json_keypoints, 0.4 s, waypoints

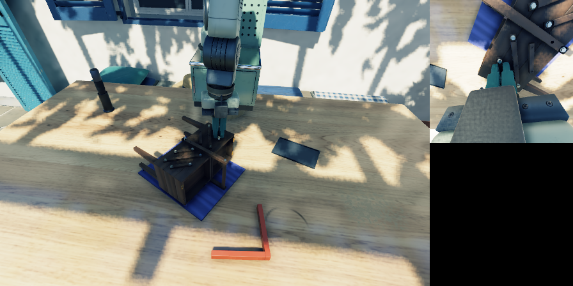R 347 12 130, 2 -1 -100, 20 -98 1, 8. Camera 816 61 502, -74 -9 -66, -14 99 1
{"arm": {"points": [344.9, 12.7, 249.9, 344.7, 25.2, 129.8, 350.3, -1.9, 130.2]}}

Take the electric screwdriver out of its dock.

{"arm": {"points": [344.9, 12.7, 249.7, 343.1, 32.5, 129.5, 351.8, -9.3, 130.1]}}
